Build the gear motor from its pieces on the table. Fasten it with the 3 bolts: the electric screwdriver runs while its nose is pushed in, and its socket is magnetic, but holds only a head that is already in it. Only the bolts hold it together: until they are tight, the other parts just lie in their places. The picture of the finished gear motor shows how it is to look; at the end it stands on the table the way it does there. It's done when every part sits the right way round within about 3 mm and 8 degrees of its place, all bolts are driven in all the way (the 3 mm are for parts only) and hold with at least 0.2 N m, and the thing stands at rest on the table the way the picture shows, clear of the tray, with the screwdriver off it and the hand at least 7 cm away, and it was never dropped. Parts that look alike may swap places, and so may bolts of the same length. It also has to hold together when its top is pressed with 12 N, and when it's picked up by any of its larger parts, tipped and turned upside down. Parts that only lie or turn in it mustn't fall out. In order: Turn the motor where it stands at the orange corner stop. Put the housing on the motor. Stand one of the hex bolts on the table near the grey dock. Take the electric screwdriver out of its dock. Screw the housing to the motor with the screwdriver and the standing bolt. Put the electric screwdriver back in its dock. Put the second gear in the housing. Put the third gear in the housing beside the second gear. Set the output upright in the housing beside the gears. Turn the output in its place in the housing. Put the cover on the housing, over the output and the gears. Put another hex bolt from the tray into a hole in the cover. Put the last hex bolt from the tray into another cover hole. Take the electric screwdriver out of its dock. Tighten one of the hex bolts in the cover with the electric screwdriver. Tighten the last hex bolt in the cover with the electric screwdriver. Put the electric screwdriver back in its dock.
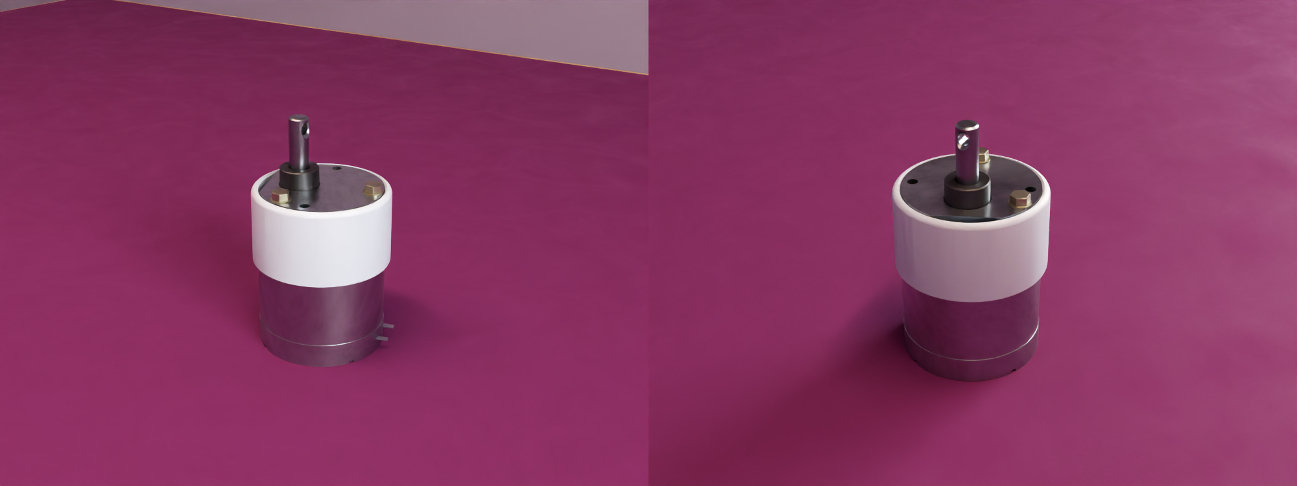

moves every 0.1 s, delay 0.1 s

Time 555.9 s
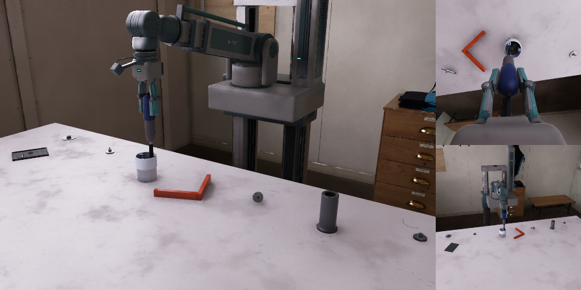C520 R455574535501600497427502568034e470522555

hold
hold
hold
hold
hold
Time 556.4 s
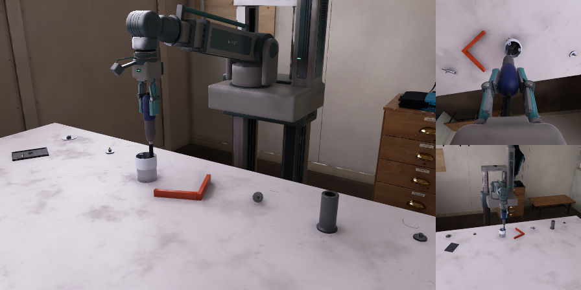C520 R455574535501600497427502568034e470522555

hold
hold
hold
hold
hold
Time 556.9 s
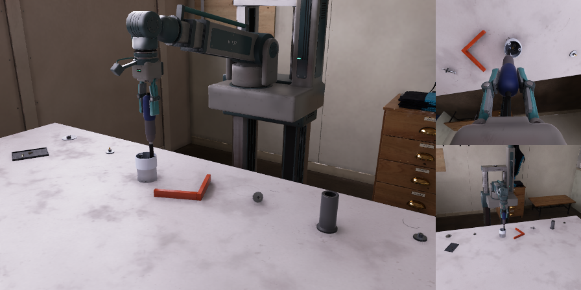C520 R455574535501600498427502568034e470522555

hold
hold
hold
hold
hold
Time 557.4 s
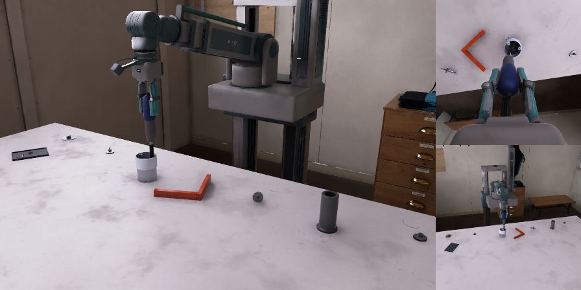C520 R455574535501600498427502568034e470522555

hold
hold
hold
hold
hold
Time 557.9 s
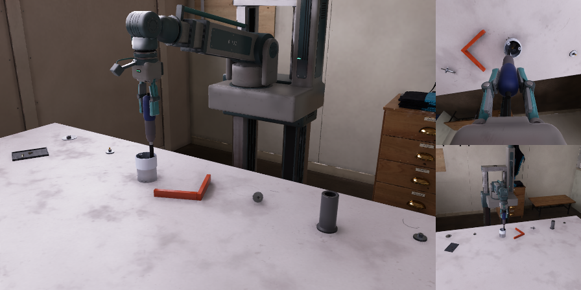C520 R455574535501600498427502568034e470523555

hold
hold
hold
hold
hold
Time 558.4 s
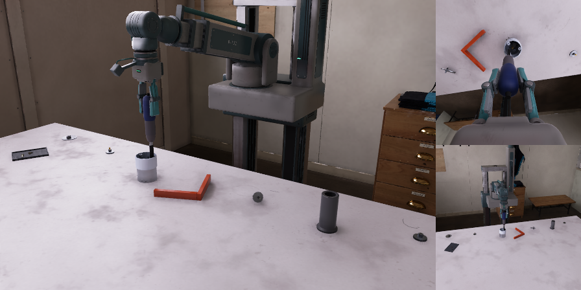C520 R455574535501600498427502568034e470523555

hold
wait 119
R499505500
R498509500
R497511500
R497510500
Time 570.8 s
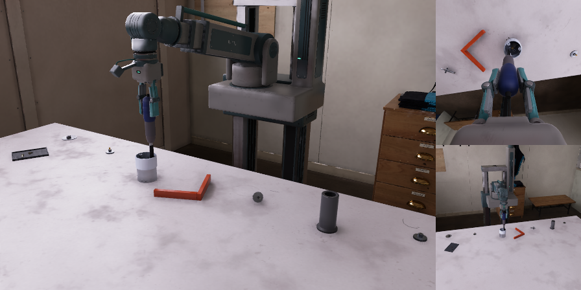C520 R454575535502600498427503568034e469523555

hold
hold
hold
hold
hold
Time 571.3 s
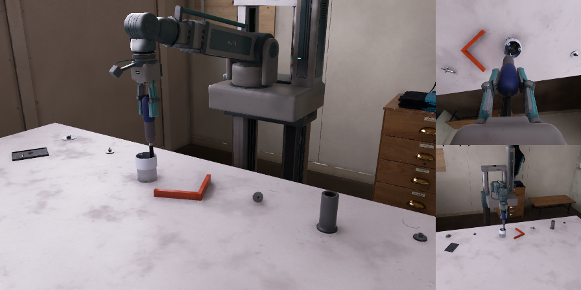C520 R454575535502600498427503568034e469523555

R499509500
hold
hold
hold
hold
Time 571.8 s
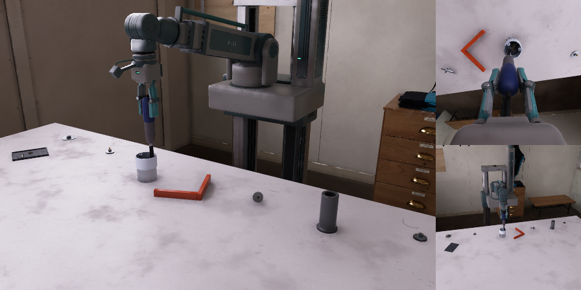C520 R454576535502600498426503567034e469524555

hold
hold
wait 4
R500506500
R501501499
R502498499
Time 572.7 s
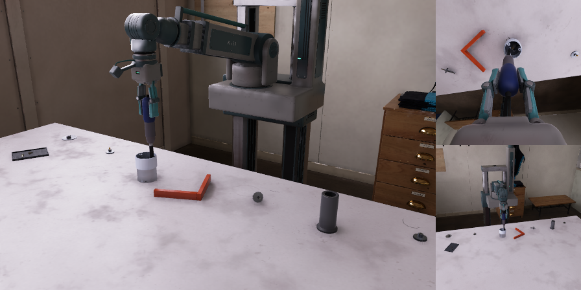C520 R454576535502600498427503568034e469524555

R502496499
R501497500
hold
hold
hold
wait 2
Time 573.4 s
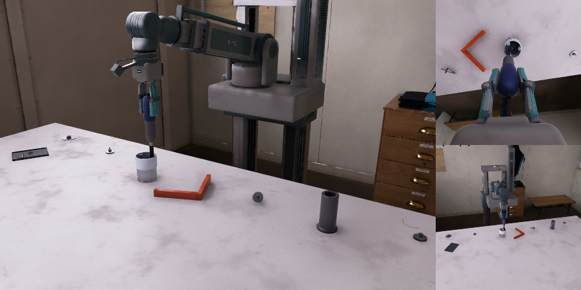C520 R455575535501600498427502568034e470523555

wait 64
R500498500
R500492500
R500483500
R501471500
R503464499
R515464492
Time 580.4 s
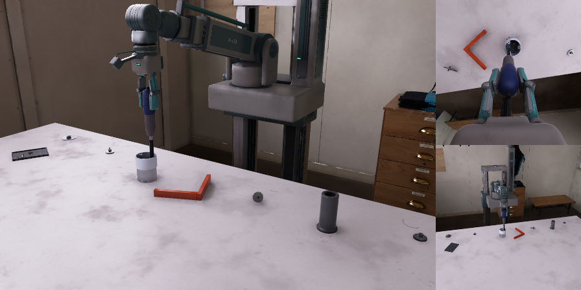C520 R455568535501600498427502568034e470519555

R529468483
R542474474
R549479467
R553484464
R555487464
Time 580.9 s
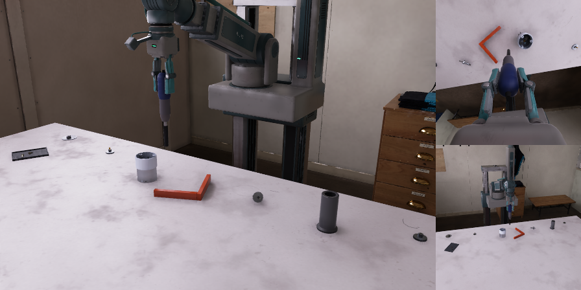C520 R471556525500600498427501568034e483507545

R557489464
R557490464
R556491464
R555493464
R556494463
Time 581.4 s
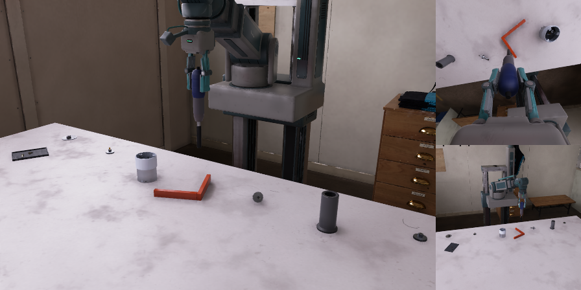C520 R493552511500600499427501568034e499504535

R559495462
R559496462
R559496463
R557497464
R557498465
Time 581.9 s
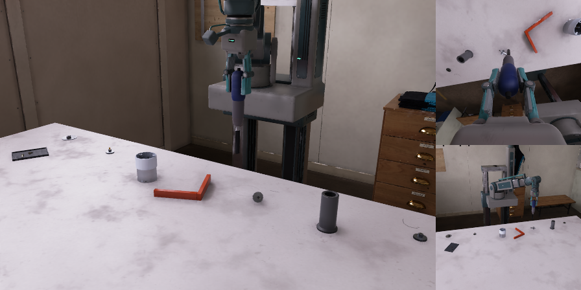C520 R521550494501600499427501568034e523502517

R557500465
R557501464
R557502463500500500500
R557503463
R556504464
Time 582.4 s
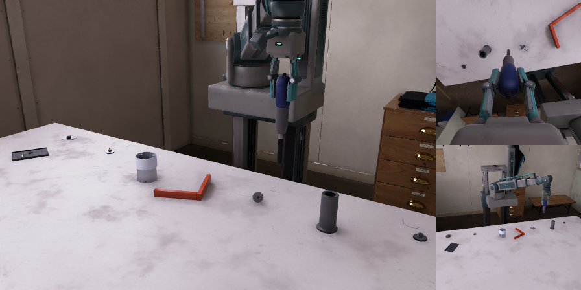C520 R545551478500600499427501568034e544502502

R555507465
R551511468
R546517472
R532521482
R517523490
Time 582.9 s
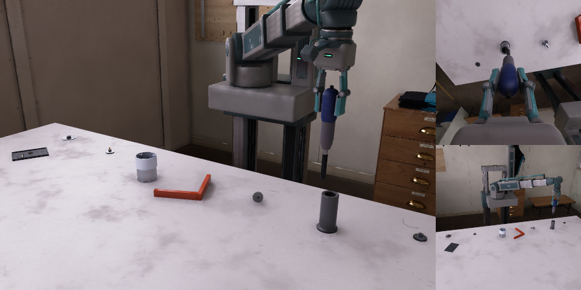C520 R566557466500600499427501568034e562506489

R505517497
hold
hold
R500499501
hold
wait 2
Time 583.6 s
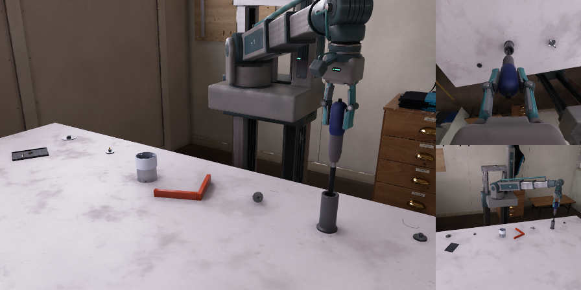C520 R567562465501600499427501568034e563510489

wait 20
R499499500501500499500
R498500500502500498500
R498508500
R499517501
R500523501
R500525501
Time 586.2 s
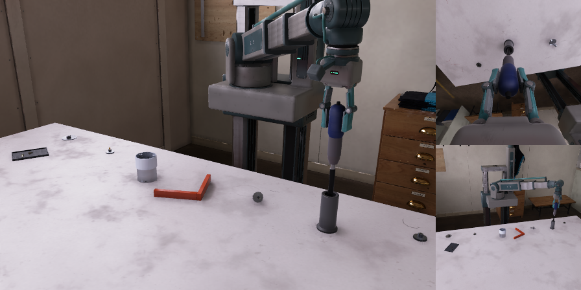C520 R567564465502600501427501568034e562512488

R500524501
R500524501
R500524500
R500524500
R500519500
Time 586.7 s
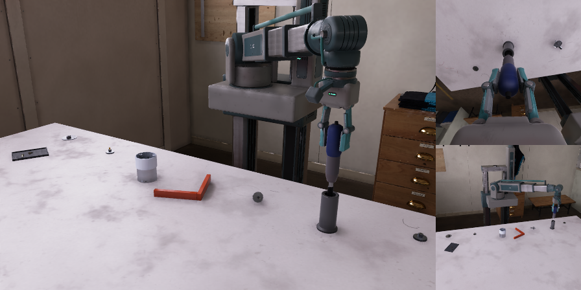C520 R567576465502600501427501568034e562524488

R500512500
R500505500
hold
hold
hold
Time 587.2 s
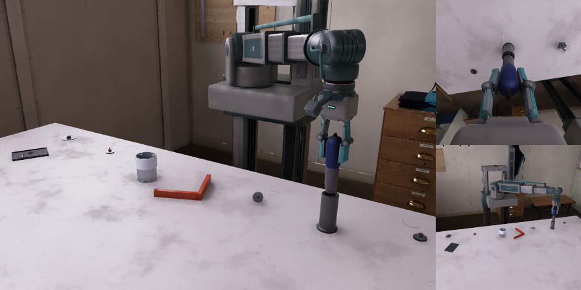C520 R567581465502600501427501568034e562527488

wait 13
R499499500
R499500500
R500501500
hold
R501502501
R500502501
R500503501
R500502500
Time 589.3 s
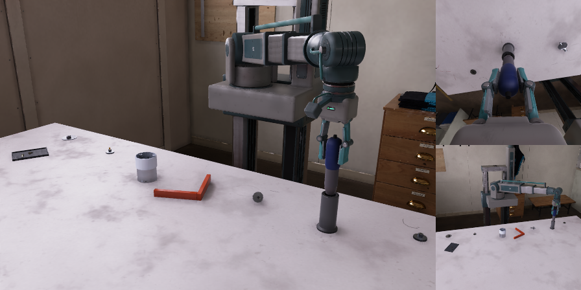C520 R567582465502600501427501568034e562528489

R500502500
R500502500
R500503500
R500504500
R500505500
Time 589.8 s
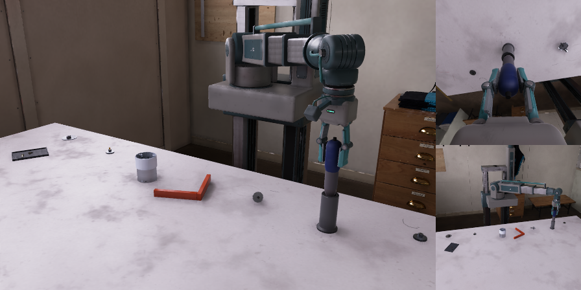C520 R567584465502600501427501569034e562529489

hold
hold
hold
hold
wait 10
R500500501501500500522
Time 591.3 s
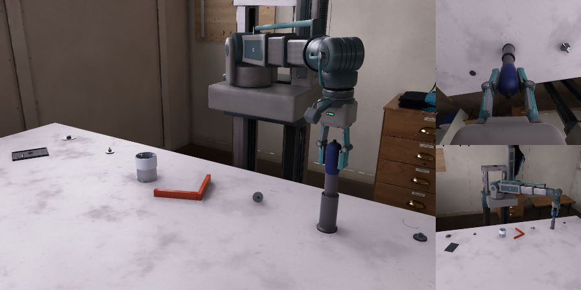C520 R567585465503600500427502569034e562530489

R500501501
hold
hold
hold
hold
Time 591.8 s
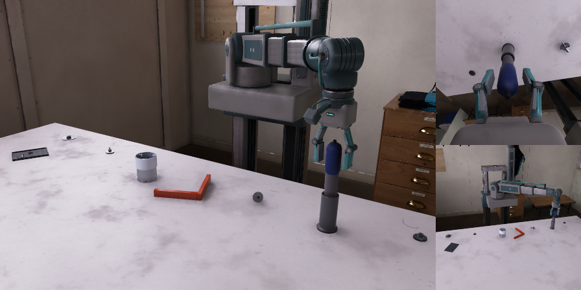C520 R567585465503600501427501569056e562530489

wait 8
R500499500
R500492499
R500478499
R500464499
R500456500
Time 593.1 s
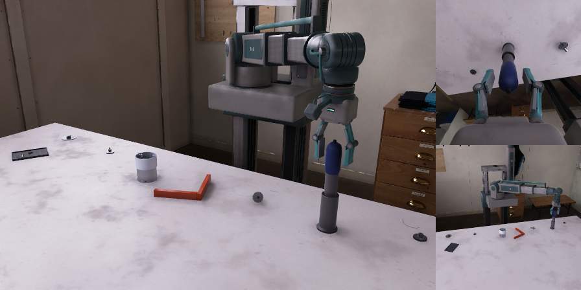C520 R567581465503600501427501568056e562528488

R500460501
R500473501
R500487501
hold
hold
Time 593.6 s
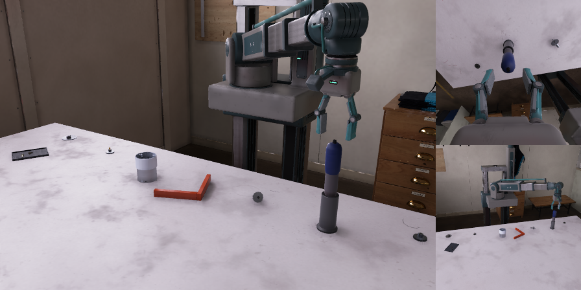C520 R567568465503600501427501568056e562516488

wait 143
R499498500
R495492499500498500500
R488487500500496500460
R473485507500492500500
R459487516500490501500
R448493526499489501500
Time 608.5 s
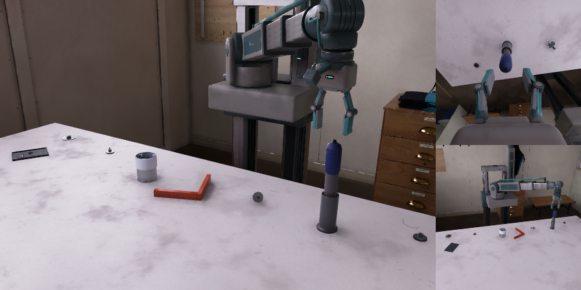C520 R562564466503600501423501564053e555512490

R444498531499490501500
R443502535500490500500
R444504535500491500500
R446506536500491500500
R447507536500492501500
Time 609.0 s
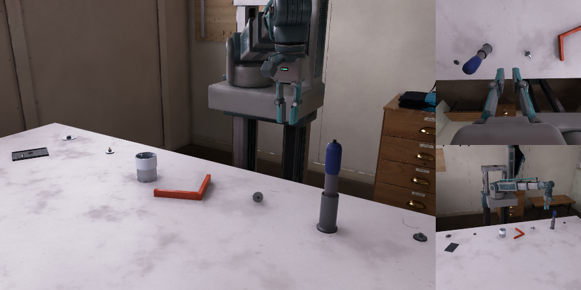C520 R540563478503600500415502553016e539512501

R448508537500492501500
R448508538501492501500
R448509538501492501500
R448509538500492501500
R447509538500492501500
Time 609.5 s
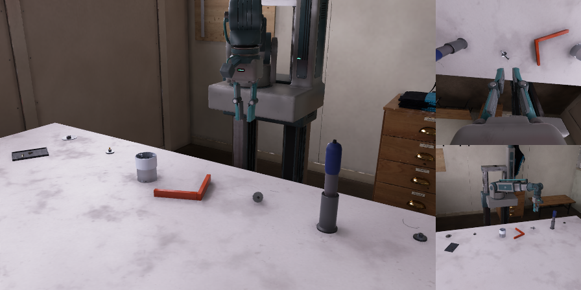C520 R515567495502600501409502541016e516516520

R447509539500493500500
R447510539500493500500
R448511539500493501500
R449513540500492501500
R450514540500492501500
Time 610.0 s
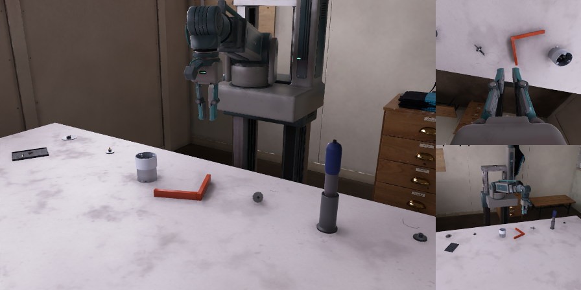C520 R495571510502600500405502532016e502519533

R450514541500492501500
R450514541501493501500
R450513541501493501500
R450514539500493501500
R450515539500492501500
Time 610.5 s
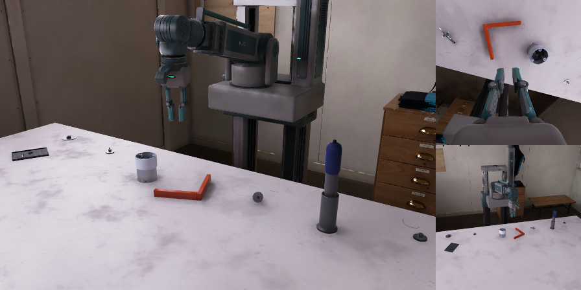C520 R471577529502600500402502519016e481526551

R450517540500492501500
R451518541501492501500
R452518542500493501500
R453518543500493501500
R454518543500493500500
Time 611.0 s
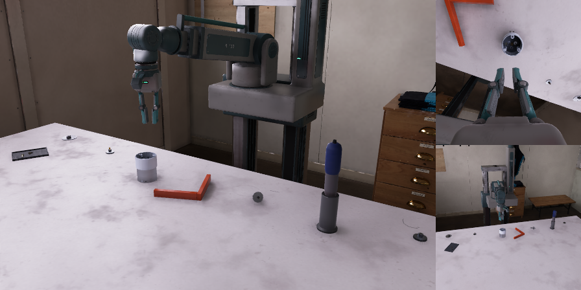C520 R450585546502600500400502508016e465532566

R454519542501492500500
R454521540501492501500
R454522541501492501500
R455523542500492501500
R456524543500491501500
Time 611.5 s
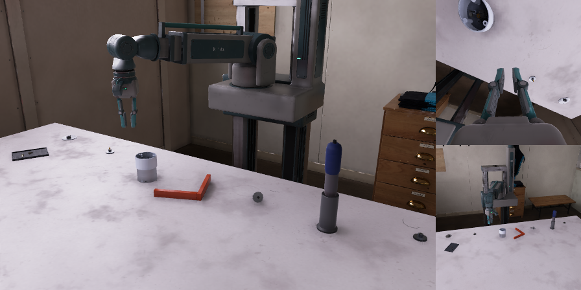C520 R432592562502600500400502498016e452537576

R458527542500491501500
R460530543500490501500
R464533543500490500500
R471536540501490500500
R479537533501491501500
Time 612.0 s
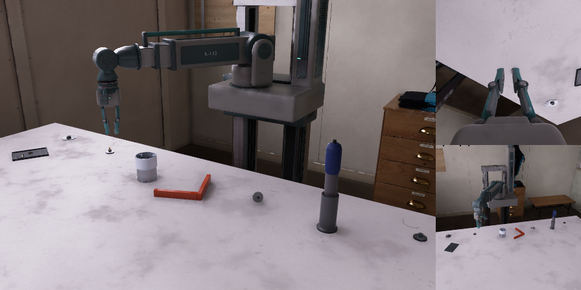C520 R412606582502600499402501482016e434549594

R489534522501493501500
R496527512500495501500
R499516505
R500507501
R500502500
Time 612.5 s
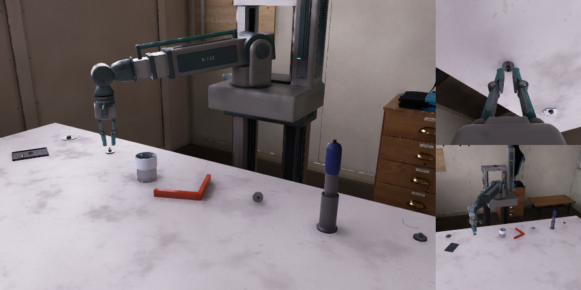C520 R408618590501600499403501474016e432558598

hold
hold
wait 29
R500499500500503500500
R500499500500506500500
R500497500500511500500
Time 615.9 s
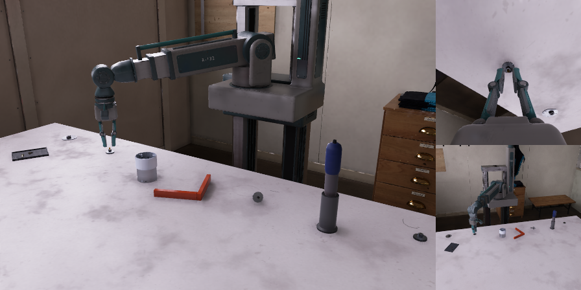C520 R408618590501600500403500475016e432558598

R500496500500515500500
R500496500501518500500
R500496500501520500500
R500496500501520500500
R500496500500520500500
